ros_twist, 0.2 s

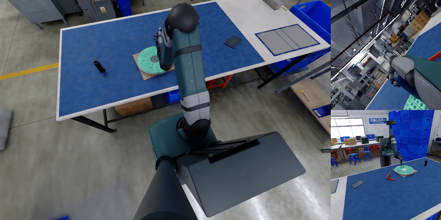R 712 8 223, 82 57 6, 57 -82 2, 0, tips 65 95 80, 22 43 76, 5 43 77. Base. Camera -6 155 733, 34 -12 -93, -33 -95 0

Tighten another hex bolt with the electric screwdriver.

twist: {linear: {x: 0.004, y: 0.001, z: 0.020}, angular: {x: 0.00, y: 0.00, z: 0.00}}
gripper: {position: 0.000}
thumb: {thumb_x: 0.000, thumb_y: 0.000, thumb_z: 0.000}
index: {index_x: 0.000, index_y: 0.000, index_z: 0.000}
middle: {middle_x: 0.000, middle_y: 0.000, middle_z: 0.000}
cmd_vel: {linear: {x: 0.000, y: 0.000}, angular: {z: 0.00}}
